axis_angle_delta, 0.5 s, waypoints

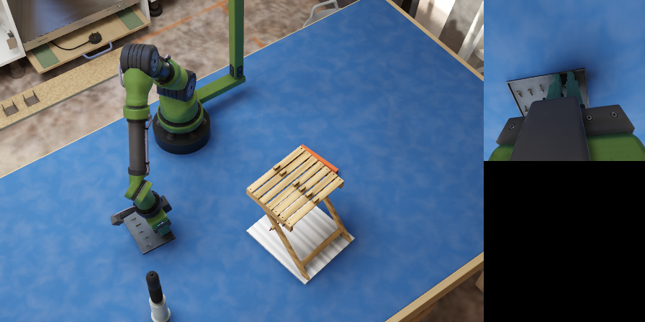R 258 -219 18, 1 20 -98, 100 -5 0, 12. Camera 1139 -574 1605, -48 33 -81, 57 82 0

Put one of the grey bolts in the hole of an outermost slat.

position: 0.0 0.0 -0.1; rotation: 0.05 -0.05 1.00 0.8; gripper: 0.0
